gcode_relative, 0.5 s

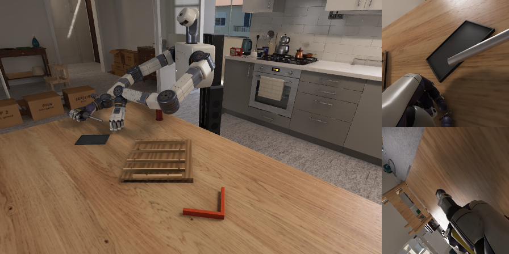R 822 49 106, 79 46 41, 48 -3 -88, 0, tips 67 94 80, 21 40 81, 5 40 80, -11 39 78, -29 45 75. L 597 183 -4, 0 0 -100, -50 -87 0, 3, tips 18 -34 106, 18 -60 108, 7 -44 74, -10 -40 66, -21 -39 60. Base. Camera 694 1377 564, -38 -82 -43, -91 42 1

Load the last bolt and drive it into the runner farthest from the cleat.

T1 G91 G1 X-0.1 Y-0.7 Z-2.1 A0.6 B0.6 C0.1 S0.0
T2 G91 G1 X0.3 Y0.1 Z-1.8 A0.0 B0.0 C0.0 S2.8
